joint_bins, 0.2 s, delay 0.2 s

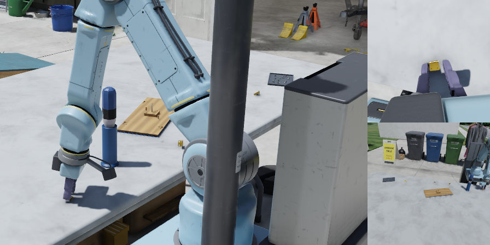R joints 3 34 9 136 -14 2 -15, 442 43 20, 15 9 -98, 53 -85 0, 26. Torso joints 456. Base. Camera -469 844 680, 55 -75 -37, -80 -60 4

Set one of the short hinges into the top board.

129 128 128 127 128 129 127 44 128 128 128 128
